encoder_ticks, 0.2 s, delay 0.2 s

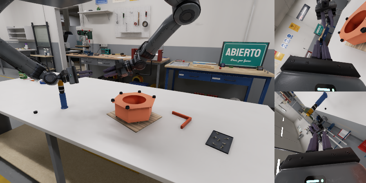R joints 63 23 -116 86 -20 42 -27, 271 65 1041, -57 75 -33, -26 -55 -80, 18. L joints -51 1 8 100 -41 41 87, 225 159 1036, 89 -45 8, -5 -29 -96, 8. Torso joints 664. Base. Camera -272 -577 1221, 75 57 -33, 61 -80 2
2762,2309,727,3031,1820,2525,1740,18,1472,2063,2134,3187,1580,2520,3035,8,664,0,0,2048

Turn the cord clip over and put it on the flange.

2726,2273,712,3021,1913,2561,1558,18,1471,2063,2134,3188,1580,2519,3035,0,664,0,0,2048
